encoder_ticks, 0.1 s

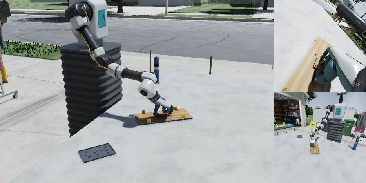R joints 29 4 56 34 -61 -48, 558 -178 10, -4 9 -100, 79 62 2, 30, tips 16 16 107, 16 77 107, 6 45 64, -10 42 57, -22 41 52. Torso joints 430. Base. Camera 1028 -1511 692, -40 84 -35, 91 42 -1
2379,2091,2689,2440,1357,1501,30,16,16,107,16,77,107,6,45,64,-10,42,57,-22,41,52,430,0,0,2048

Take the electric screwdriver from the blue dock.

2363,2091,2760,2425,1313,1536,30,16,16,107,16,76,107,6,44,68,-10,41,59,-22,41,54,430,0,0,2048
